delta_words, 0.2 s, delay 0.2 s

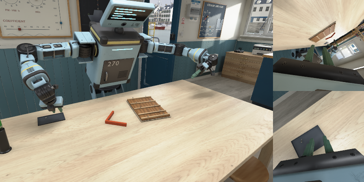R -459 496 895, -6 82 58, 99 -4 15, 30. L 454 361 1256, -76 56 -32, -11 -60 -79, 28. Base. Camera 1321, 1 37 93, 100 -3 0

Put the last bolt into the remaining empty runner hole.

R left 76 down 18 away 3 tipaway 9 cw 1 tipleft 4 L right 0
